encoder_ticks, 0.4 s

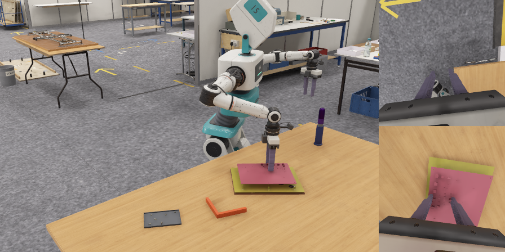R joints 62 96 -79 115 -95 74 -1, 318 -472 60, 0 0 -100, 36 -93 0, 59. L joints 65 74 -55 110 -93 102 -86, 400 391 168, 0 0 -100, 87 -50 0, 44. Torso joints 332. Base. Camera 576 -2080 925, -36 85 -38, 93 38 -2
2755,3136,1148,3351,972,2887,2036,59,2783,2894,1424,3302,994,3212,1065,44,332,0,0,2048

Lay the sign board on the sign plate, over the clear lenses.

2736,3117,1134,3338,950,2862,2046,49,2782,2895,1424,3302,994,3212,1064,44,332,0,0,2048
